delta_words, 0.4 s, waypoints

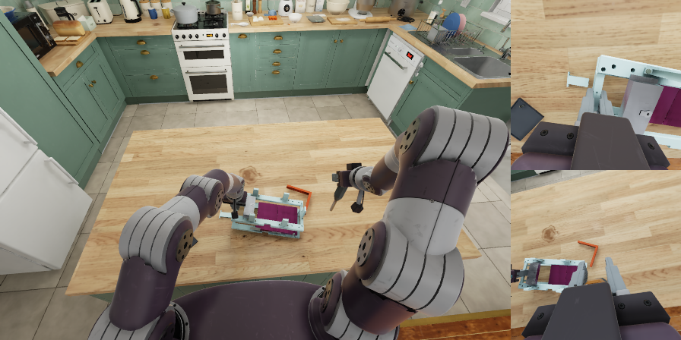R 302 605 477, -4 77 64, 100 0 7, 35. L -88 855 510, -5 98 17, 99 7 -12, 12. Base. Camera 955, 0 76 64, 100 0 0

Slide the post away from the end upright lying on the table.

R up 1 near 1 tipaway 0 close 10 L right 4 down 2 near 1 cw 1 tipright 1 close 12 B500500500
